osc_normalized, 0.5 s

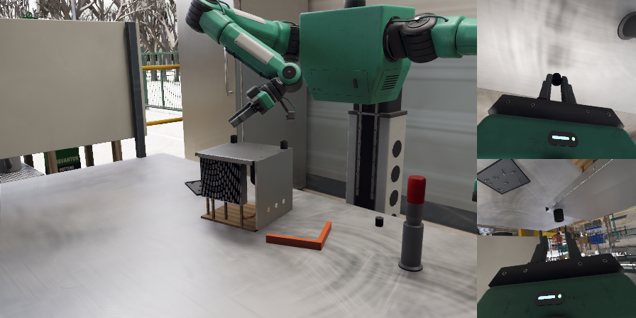R 525 -80 247, 69 -44 -58, 53 85 -2, 36. L 418 612 62, 0 0 -100, 4 -100 0, 19. Camera 1343 865 438, -64 -73 -24, -75 67 -3

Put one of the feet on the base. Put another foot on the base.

[-0.014, -0.400, -0.019, 0.278, 0.420, 0.002, 0.35, 0.198, -0.448, 0.440, 0.003, -0.001, 0.281, 1.00]
